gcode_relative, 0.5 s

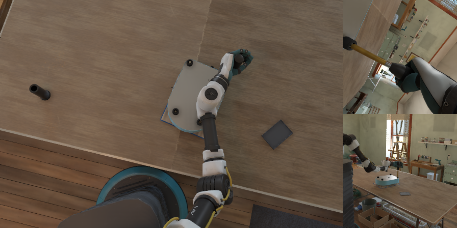R 492 -623 244, 0 -98 -20, 100 0 0, 0, tips 16 43 122, 21 49 125, 5 45 122, -13 47 121, -27 60 109. Base. Camera 191 -241 1259, 18 -6 -98, -28 -96 0

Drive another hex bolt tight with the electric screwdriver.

G91 G1 X0.1 Y0.0 Z-0.6
M100 (thumb) -1.0 0.3 0.8
M100 (index) -0.1 0.9 0.7
